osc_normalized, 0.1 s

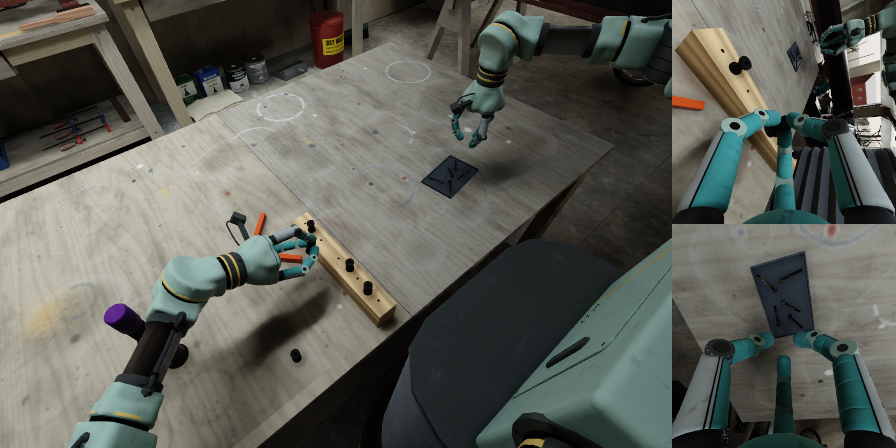R 504 -429 128, 0 1 -100, 82 -58 0, 27, tips 0 -22 146, 19 10 146, -19 11 146. L 492 82 129, 1 -92 -38, 11 -38 92, 9, tips 0 11 146, 12 -6 146, -12 -6 146. Base. Camera 151 245 661, 51 -35 -78, -61 -79 -5

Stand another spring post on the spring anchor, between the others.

[0.000, 0.000, 0.000, 0.000, 0.000, 0.000, 0.61, 0.000, 0.000, 0.000, 0.000, 0.000, 0.000, 0.000, 0.000, 0.000, 0.007, -0.051, -0.038, -0.031, -0.015, -0.010, 1.00, 0.000, 0.000, 0.000, 0.000, 0.000, 0.000, 0.000, 0.000, 0.000, 0.000, 0.000, 0.000]
